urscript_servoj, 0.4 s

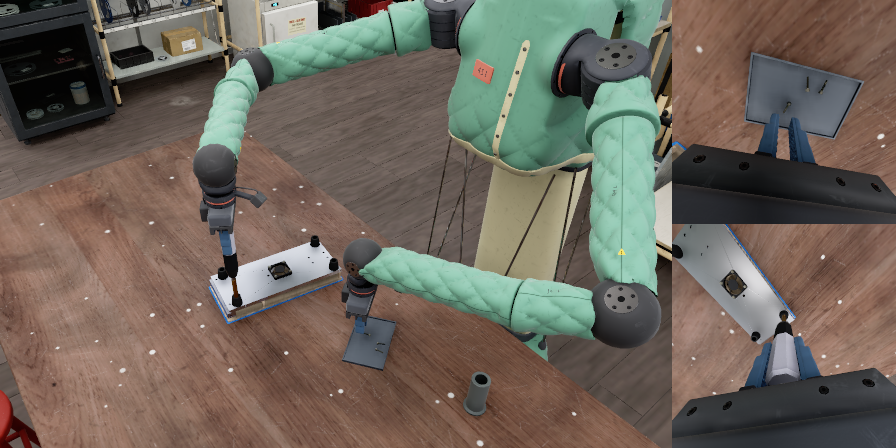R joints 75 34 -78 90 -103 93 88, 854 -132 230, -1 0 -100, 55 83 -1, 29. L joints 64 40 -91 109 -116 80 -162, 655 103 34, 0 0 -100, 81 59 0, 15. Torso joints 755. Base. Camera 1261 790 1061, -48 -62 -62, -79 61 0
servoj([1.3041, 0.5955, -1.3653, 1.5741, -1.7957, 1.6278, 1.5365]) # right
rq_move(187) # right
servoj([1.1159, 0.6911, -1.5943, 1.9111, -2.0186, 1.3987, -2.8196]) # left
rq_move(220) # left
set_torso([0.755])
set_base([0.000, 0.000, 0.0000])

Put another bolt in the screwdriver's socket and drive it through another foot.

servoj([1.3000, 0.6073, -1.3629, 1.5911, -1.7986, 1.6209, 1.5404]) # right
rq_move(211) # right
set_base([0.000, 0.000, 0.0001])
